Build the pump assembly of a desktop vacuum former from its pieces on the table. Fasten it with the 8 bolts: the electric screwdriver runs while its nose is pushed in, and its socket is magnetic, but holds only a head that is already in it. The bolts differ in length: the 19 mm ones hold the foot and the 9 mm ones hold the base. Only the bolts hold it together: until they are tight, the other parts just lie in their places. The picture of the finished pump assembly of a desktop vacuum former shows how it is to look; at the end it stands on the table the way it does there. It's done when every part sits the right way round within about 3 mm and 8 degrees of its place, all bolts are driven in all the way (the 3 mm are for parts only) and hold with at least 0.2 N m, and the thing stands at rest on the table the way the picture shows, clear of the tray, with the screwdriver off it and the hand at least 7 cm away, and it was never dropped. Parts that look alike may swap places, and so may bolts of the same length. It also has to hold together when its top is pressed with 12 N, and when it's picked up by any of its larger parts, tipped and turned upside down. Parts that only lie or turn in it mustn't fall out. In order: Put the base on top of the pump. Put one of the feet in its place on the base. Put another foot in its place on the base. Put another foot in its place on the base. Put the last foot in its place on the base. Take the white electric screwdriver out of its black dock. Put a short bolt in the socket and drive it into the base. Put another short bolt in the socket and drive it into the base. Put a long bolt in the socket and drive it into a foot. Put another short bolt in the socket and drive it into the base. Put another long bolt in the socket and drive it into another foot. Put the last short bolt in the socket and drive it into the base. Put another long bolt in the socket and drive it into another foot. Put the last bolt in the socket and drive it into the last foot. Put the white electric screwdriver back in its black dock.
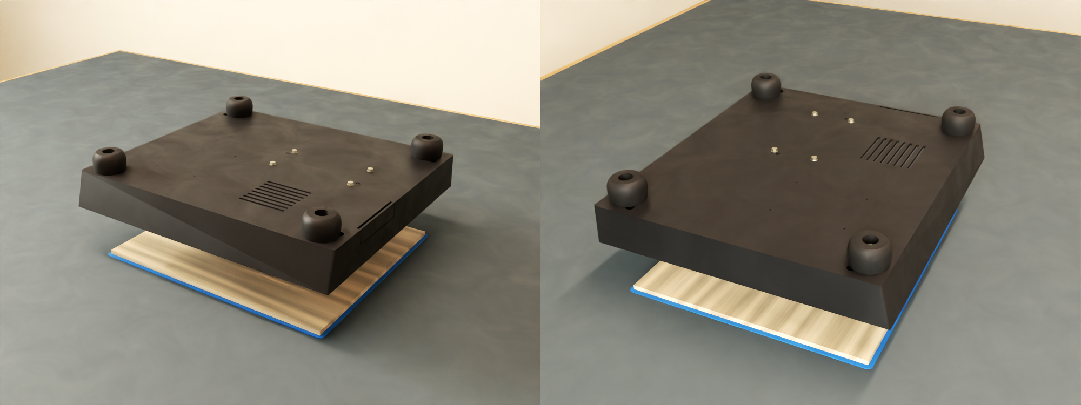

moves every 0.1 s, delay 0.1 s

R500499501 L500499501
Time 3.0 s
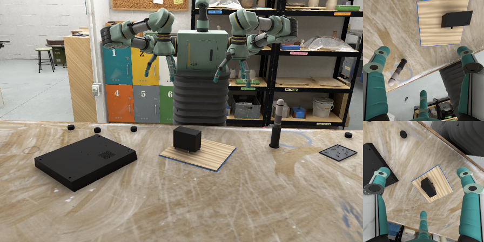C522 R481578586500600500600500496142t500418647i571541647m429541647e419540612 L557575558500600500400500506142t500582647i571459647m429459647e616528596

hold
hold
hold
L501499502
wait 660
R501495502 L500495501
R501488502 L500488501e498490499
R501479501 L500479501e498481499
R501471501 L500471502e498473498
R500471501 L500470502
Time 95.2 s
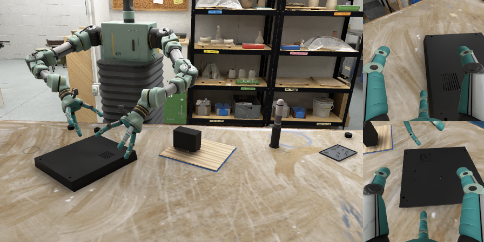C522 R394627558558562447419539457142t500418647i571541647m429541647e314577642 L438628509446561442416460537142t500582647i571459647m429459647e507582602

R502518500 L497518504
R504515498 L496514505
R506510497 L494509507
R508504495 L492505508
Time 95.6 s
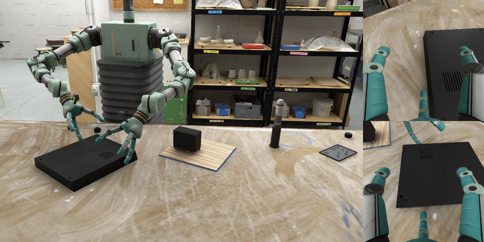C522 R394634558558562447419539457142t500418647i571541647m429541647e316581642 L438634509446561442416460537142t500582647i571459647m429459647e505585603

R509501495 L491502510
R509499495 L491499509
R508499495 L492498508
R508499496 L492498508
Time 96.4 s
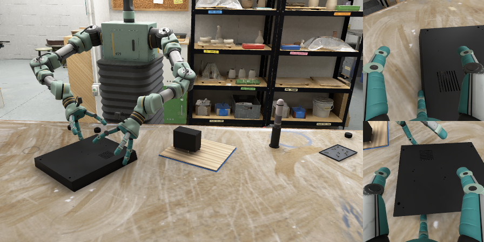C522 R398636554557563447418539457142t500418647i571541647m423544644e320581638 L434636512446561442416462538142t500582647i571459647m433452646e505587603

Rm510494505 Lm495509500
R504499500m512493506 Lm494510500
Rm513493506 L496498504m493511501
Rm514492507 Lm492512501
Rm515491507 Lm492513500
Rm516490507 Lm491514500
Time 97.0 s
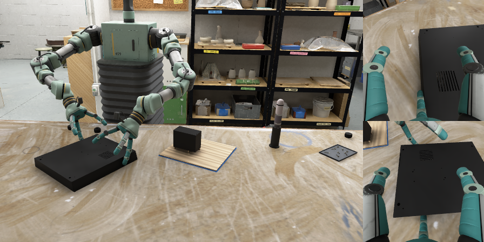C522 R399636554557564448418538458142t500418647i571541647m423545643e321581637 L433636513446561442416463538142t500582647i571459647m434452647e505587603

Rm518490508 Lm491515499
Rm519489508 Lm490516499
Rm519489508 Lm490516499
Rm520488508 Lm489517499
Rm521488508 Lm489517499
Rm522488508 Lm489518499
Rm523487508 Lm489518499
Rm523487508 Lm488519498
Rm524486508
Rm524486508 Lm487520498
Rm525486508 Lm487520498
Rm526486508 Lm487521498
Rm526485508 L493499506m486521497
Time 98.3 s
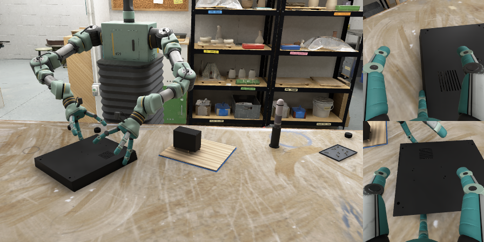C522 R398636554556565448418538458142t500418647i571541647m426543645e321581637 L434636512447561441415464540142t500582647i571459647m431456647e505586603

Rm527485508 Lm486522497
hold
R505496499m528484508 L492499508m486522496
R503496499 L492499512504499504500m485522496
R499496499m529484508 L492499518504501504500
R494496498 L492499527505503504500m486522496
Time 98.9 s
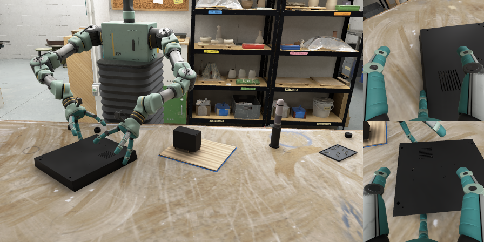C522 R398636554556565449417538458142t500418647i571541647m426542645e320581638 L434636512447561441415465540142t500582647i571459647m430458647e506586604

R488496497 L491500537505505504500m486522496
R483496495496499497500m530484508 L489501546505507504500m485522496
R481496493496498497500m530483508 L487501551505508504500
R480496491 L485502555505509504500
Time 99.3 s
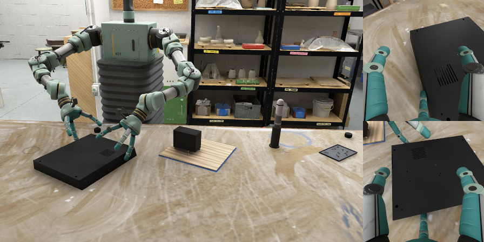C522 R392637554556565449418538458142t500418647i571541647m428543646e318580639 L434636522443561445418465546142t500582647i571459647m428458646e512586606

R480496489m529482508 L483502556505509504500
R483496487497498496500m528480508 L481503555504509505500m490523497
R486496486m527479508 L479503554504509505500m493523498
R488496485m524479507 L477503554504510505500m496523499
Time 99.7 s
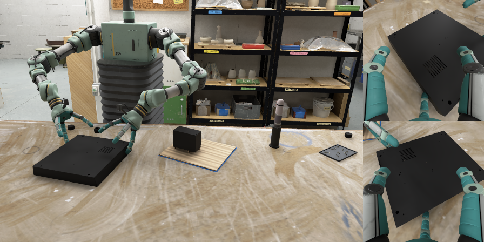C522 R383637550557565449418537456142t500418647i571541647m435546648e316580641 L431636537438562453424466555142t500582647i571459647m422459644e520587610

R490496484498499496500m521479506 L474502553504510505500m498523501
R492496484m517477505 L472502551504510505500m500524502
R494497483499499496500m512477505 L471502548503510505500m505521504
R496497482m508477504 L469501546503510505500m510520506
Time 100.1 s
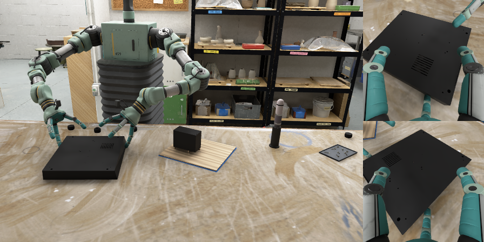C522 R377636545557564448419537455141t500418647i571541647m444545650e318581640 L426636552432563462431464563142t500582647i571459647m413464640e523588612

R499497482500499497500m504478503 L469499543502509504500m515518508
R501497484500499497500m500480502 L470498537501508504500m519515509
R503498487m496481501 L474498529500507504500m522512510
R504498491m493483500 L480498520500505504500m525510511
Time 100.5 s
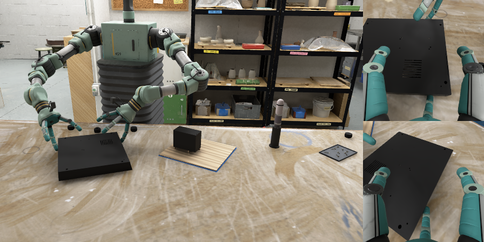C522 R375636538558563449420537453138t500418647i571541647m446541651e323582636 L418637565429564471438462569142t500582647i571459647m412471640e522589613

R505499496m491484499 L485498513m527509511
Rm490484499 L490497507499502503500m528508511
R506498502m490484499 Lm529507510
Rm491483499 Lm529507509
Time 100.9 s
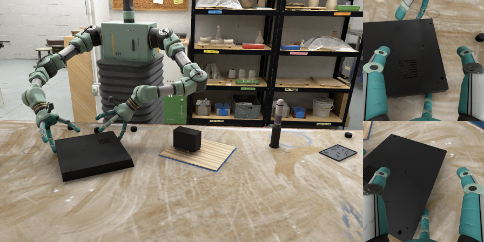C522 R374636536559562448420536453142t500418647i571541647m437542649e327583634 L415638569427564474441461571142t500582647i571459647m418469644e521590613

R507498504502500497500m491482499 Lm530506509
Rm492481499 Lm531505509
Rm492480500 Lm531505509
Lm532504509
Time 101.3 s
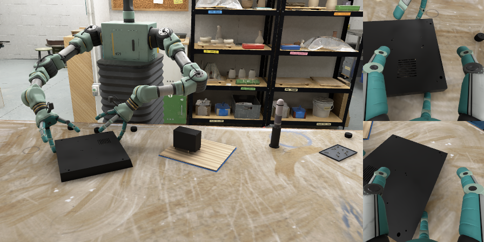C522 R374636536559562449420536452142t500418647i571541647m431543646e327583634 L415638570427564475441461570142t500582647i571459647m420467645e521590613

Rm494479500 L494495498497500504500m533504508
Lm534504508
Lm534505508
Rm496478501 Lm534505508
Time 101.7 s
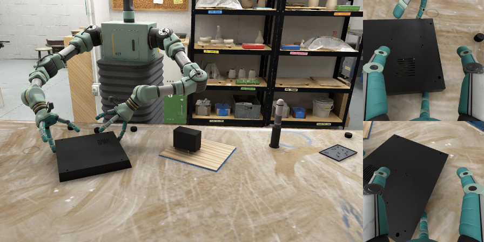C522 R374636536559562449420535451142t500418647i571541647m428543646e327582634 L415638570428564475441460570142t500582647i571459647m424462645e521590613

Lm534507508
Lm535506508
Rm497477501
Rm498477502 Lm535508507
Lm535509507
Rm498476502
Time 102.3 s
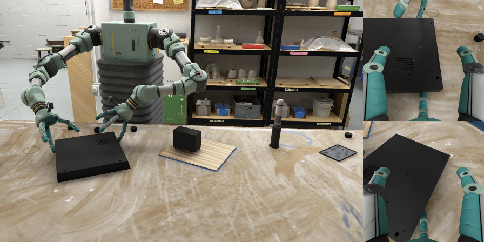C522 R374636536559563449420535451142t500418647i571541647m427542646e327582634 L415638570428564475440460569142t500582647i571459647m428457646e521590613

Rm499476502 Lm534511507
Lm534512507
L493495497m533513507
Rm500475502 Lm533514507
hold
Lm533515507
Rm500475502 Lm533515507
Rm501475502 Lm533516507
hold
Lm533516508
Rm501475502 Lm533517508
hold
Rm501474502
Lm534517507
hold
Lm534518507
hold
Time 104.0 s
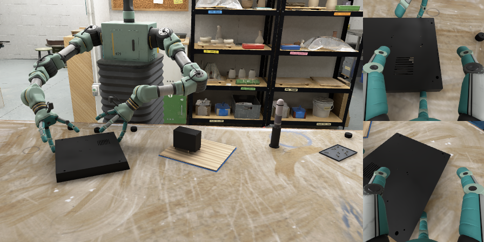C522 R373636536558563449420535451142t500418647i571541647m429541646e327582634 L415638570428565475440461570142t500582647i571459647m429459646e521590613

hold
hold
hold
Rm502474502
hold
Lm534518507
hold
hold
hold
Rm501473502
hold
hold
hold
hold
hold
hold
hold
hold
hold
Lm535518507
hold
hold
hold
hold
hold
hold
hold
Lm535517507
hold
hold
hold
hold
hold
Rm502472502
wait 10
Rm502472503
Lm535518507
hold
Rm502472502
hold
R509499504 L493494498
R508499504 L494495499
R506500503 L496495500
R504500503 L499495501m534517506
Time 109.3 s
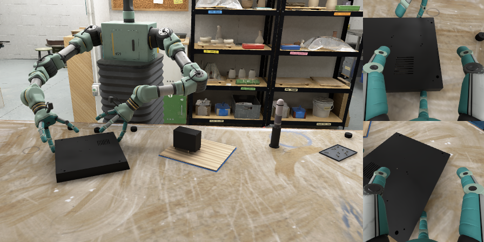C522 R373636535558563449420534451142t500418647i571541647m429540647e327582634 L415638570428565475440461570142t500582647i571459647m430460647e521590613

R502500503m501474501 L500495501
R501501502m501476501 L501495502m531515505
R500501502m500478501 L502495502
R499501501m499480500 L503495502m526512504
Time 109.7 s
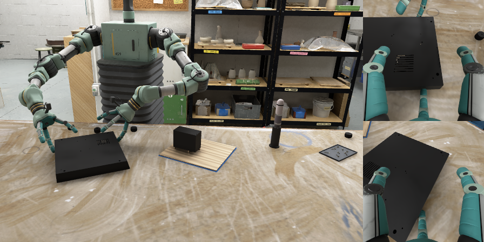C522 R371637535559563449420535452142t500418647i571541647m430535648e328582633 L417638570427564475441461570142t500582647i571459647m435463649e523590614

R497500501m498481500 L504496502m522510504
R495500500m497484499 L505496503m518507503
R493499499m497488499 L507497504m514505503
R492499498m498493499 L508497505m508503502
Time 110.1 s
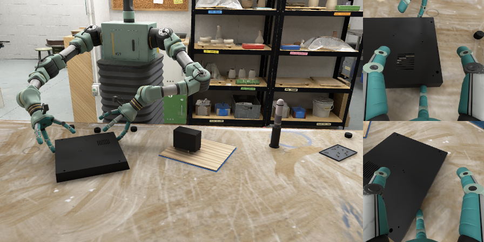C522 R369637534560562449420537452142t500418647i571541647m429527648e329583632 L419638571427563474441460571137t500582647i571459647m444467651e525590615

R493498499m498498500 L507497504m502501501
Rm498502500 Lm496498499
R497498502m500510500 Lm486493496
Rm501514499 Lm482491495
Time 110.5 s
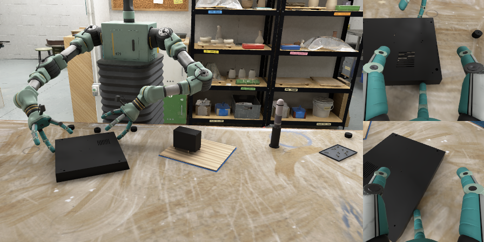C522 R367637533560562450421539453142t500418647i571541647m426522648e332582631 L421637572425561474442460571133t500582647i571459647m450469653e527590617

R499498502m502513499 Lm484493495
Rm502510499 Lm490496496
Rm502507499
Lm498499499
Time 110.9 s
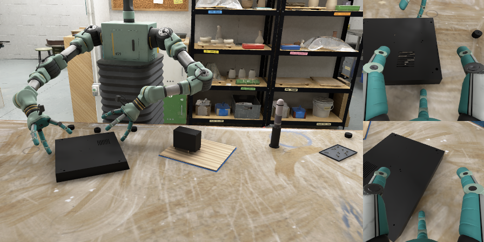C522 R367637533560562450421539453142t500418647i571541647m428537647e332582631 L421637572425561474442460571142t500582647i571459647m431460648e528590617

Rm500502500
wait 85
L500498502
R500494502 L501494502
R499490502 L502486503
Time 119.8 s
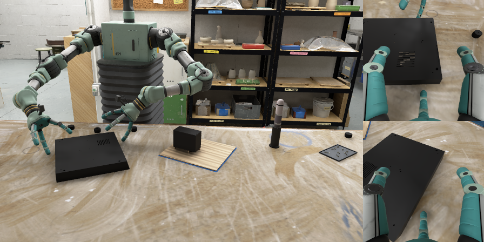C522 R367637533560562450421539453142t500418647i571541647m429541647e332582631 L421637572425561474442460571142t500582647i571459647m429459647e528590617

R497481501 L504472503
R495473501 L506459504
R494466500 L506450504
R494465500 L506449504
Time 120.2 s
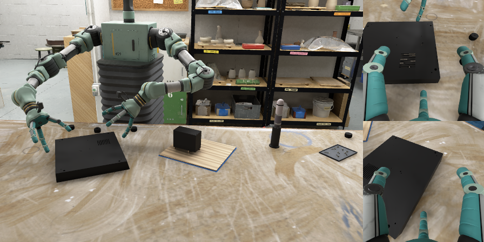C522 R366634533560562450421539453142t500418647i571541647m429541647e330580631 L422633572425561473442460571142t500582647i571459647m429459647e530587617

R495471500 L503457503
R497478501 L502468502
R498487502 L501481502
L500490502
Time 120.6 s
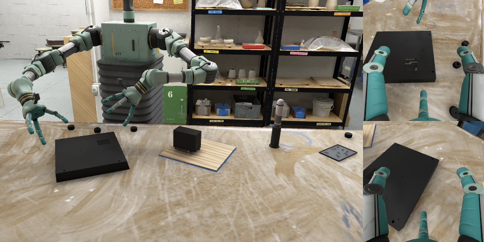C522 R364624532560562450421539453142t500418647i571541647m429541647e327575631 L424617573425561473442460571142t500582647i571459647m429459647e533580615

hold
hold
R500498502
hold
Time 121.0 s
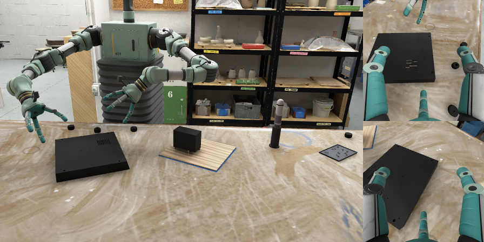C522 R364623532560562450421539453142t500418647i571541647m429541647e326574631 L424615573425561474442460571142t500582647i571459647m429459647e533579615

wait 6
B500501497
B498504487
B496509472
B494513457
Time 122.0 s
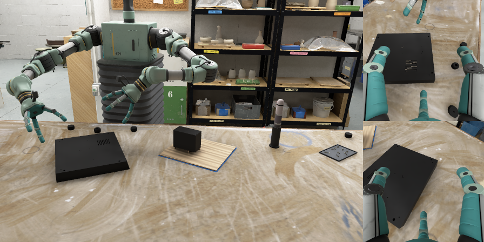C522 R362623533560562449420539454142t500418647i571541647m429541647e326574633 L423615573425561475443460572142t500582647i571459647m429459647e532579614

B493517445
B492520436
B491522429
B490523426
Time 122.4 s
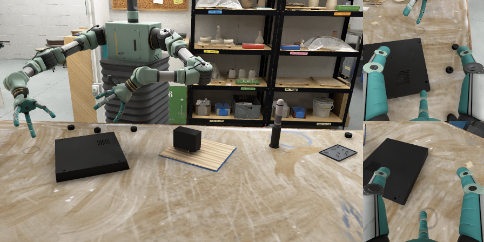C522 R347623544553562442415539465142t500418647i571541647m429541647e323574650 L412615576422561484453460579142t500582647i571459647m429459647e525579600

B490523426
B491522429
B492520435
B493517445
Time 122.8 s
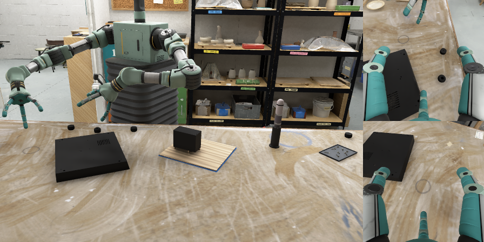C522 R325623566539562432409539484142t500418647i571541647m429541647e325574675 L396615584421561501471460587142t500582647i571459647m429459647e510579583

B494513457
B496509471
B498504486
hold
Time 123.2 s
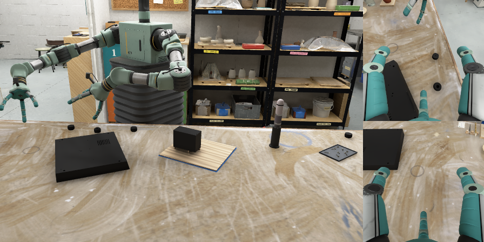C522 R312623585528562426408539498142t500418647i571541647m429541647e328574690 L385615591422561514485460590142t500582647i571459647m429459647e500579574

hold
hold
hold
hold
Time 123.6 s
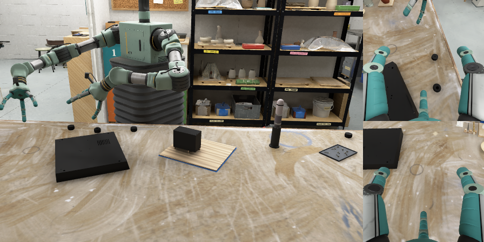C522 R311623586527562426408539499142t500418647i571541647m429541647e328574691 L384615592422561514486460591142t500582647i571459647m429459647e499579574

hold
hold
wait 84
R505498501 L502499498500499500500
R510498501 L504500493500498499500
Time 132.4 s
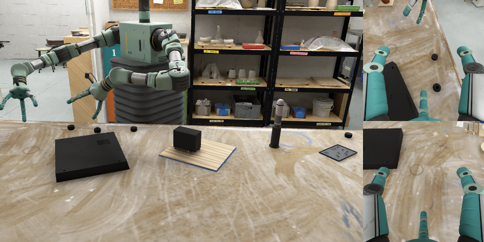C522 R311623586527562426408539499142t500418647i571541647m429541647e328574691 L384615592422561514486460591142t500582647i571459647m429459647e499579574

R521498499501499501500 L508500483500496498500
R532498497502498501500 L513501472501494496500
R546498495502497502500 L518501460501492495500
R556499494503497502500 L523503449501490494500
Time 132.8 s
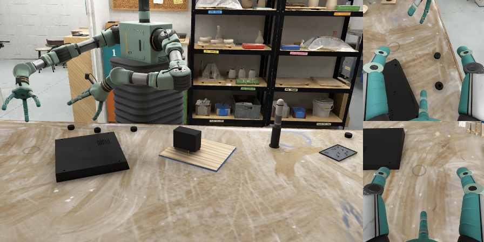C522 R316623585527563427408539498142t500418647i571541647m429541647e327574693 L386615587423562512482460590142t500582647i571459647m429459647e501577574

R564499494503496502500 L525503443501488494500
R568499493503496502500 L526503439501487494500
R569498493503496502500 L526504439501486494500
R570498493504496501500 L527504438501486494500
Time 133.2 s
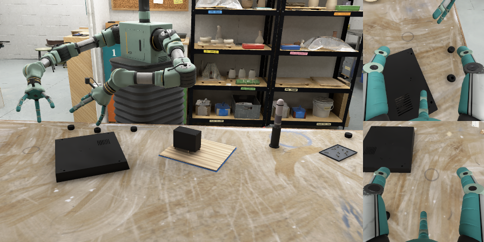C522 R334623583528566430407537496142t500418647i571541647m429541647e326573693 L393617570426567504469461586142t500582647i571459647m429459647e506574574

R569498493504496501500 L528505438501486495500
R569498493504496501500 L528504438500486495500
R569499493503496502500 L527504439500486495500
R569499493503496502500 L527504439500485496500
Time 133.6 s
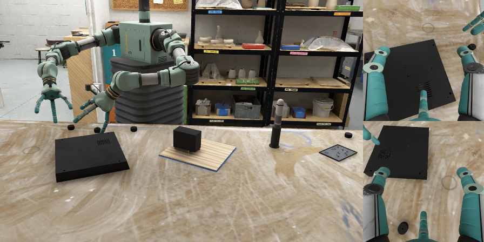C522 R353623580530569434407535494142t500418647i571541647m429541647e329570688 L400619552430571495456461581142t500582647i571459647m429459647e509571574

R568499493503495502500 L527504439500485496500
R568499493504495501500 L527504439499485496500
R568498493504496501500 L527504439499485497500
R568498493504496501500 L527504439499485497500
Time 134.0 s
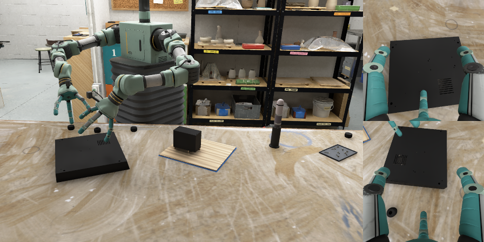C522 R378623577532572438406534490142t500418647i571541647m429541647e334567678 L410621529435575484440464571142t500582647i571459647m429459647e509570573

R568499493503496502500 L527505439499485498500
R567499492503496502500 L527505440498486498500
R561501494503496501500 L525506445498487498500
R552502495502496501500 L521507454498488499500
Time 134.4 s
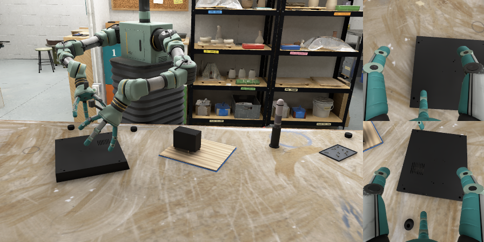C522 R399624574534575443406533488142t500418647i571541647m429541647e344566667 L418623509441576473429466561142t500582647i571459647m429459647e505570572

R536506497 L515509469
R521509499 L508511483
R509508501 L503509494
R503505502500500500500
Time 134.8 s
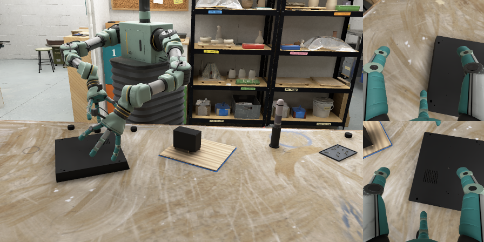C522 R412625572535576446406532485142t500418647i571541647m429541647e352567661 L424626496444576467423467554142t500582647i571459647m429459647e499571572

hold
L501499503500499500500
hold
hold
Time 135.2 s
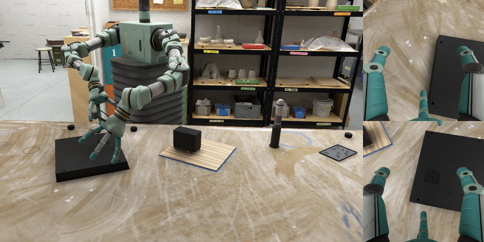C522 R414627572535576446406532485142t500418647i571541647m429541647e352568661 L424628495445576466422467554142t500582647i571459647m429459647e498572572

L500498502
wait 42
R500499502
R499502501 L501500503
R499506501 L501503503499500499500
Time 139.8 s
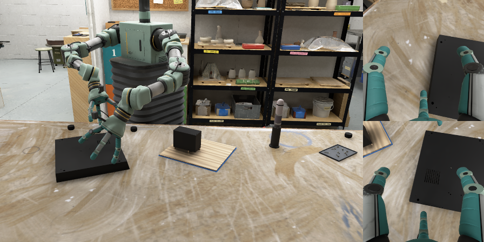C522 R414627572535576446406532485142t500418647i571541647m429541647e352568661 L424628495445576466422467553142t500582647i571459647m429459647e498572572

R499512501 L501510503
R500517502 L500515502
R501519501 L499518503
R501519500 L499518504
